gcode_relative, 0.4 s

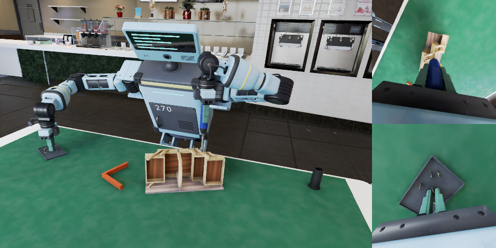R 422 -539 776, 0 0 -100, -92 -40 0, 8. L 413 245 1054, 0 0 -100, 91 42 0, 28. Base. Camera 1277 437 1386, -89 -27 -38, -31 95 3

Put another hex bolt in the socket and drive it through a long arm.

T1 G91 G1 X-0.1 Y0.1 Z-2.1 A0.0 B0.0 C0.0 S8.9
T2 G91 G1 X0.7 Y0.2 Z-4.3 A0.0 B0.0 C0.0 S0.3
